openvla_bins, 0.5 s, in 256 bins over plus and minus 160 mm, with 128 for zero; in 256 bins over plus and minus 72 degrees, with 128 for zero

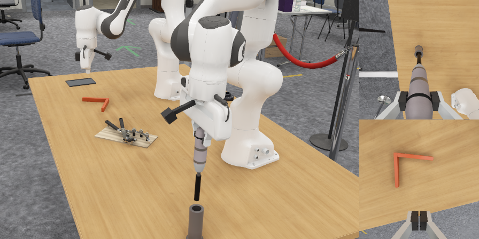R -419 -228 1882, -4 91 41, 7 41 -91, 2. L 55 42 1005, -7 92 40, -42 -39 82, 32. Camera 1522, 4 -91 -41

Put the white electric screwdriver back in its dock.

128 128 128 128 128 128 19 127 148 137 128 128 128 0
